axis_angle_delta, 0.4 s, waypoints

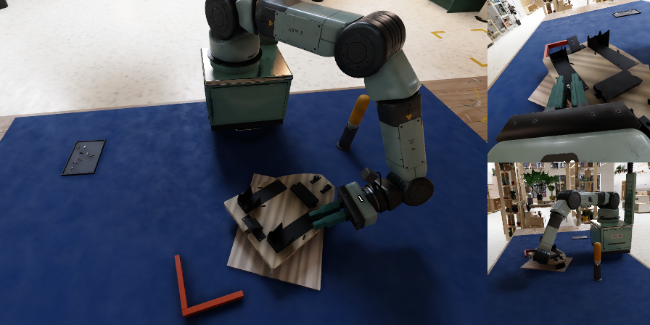R 473 98 83, 7 -94 -33, -100 -8 0, 14. Camera 740 -129 633, -65 12 -75, 16 99 2

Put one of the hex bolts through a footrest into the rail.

position: -0.2 -0.3 2.3; rotation: 0.87 -0.03 -0.49 20.2; gripper: 1.8
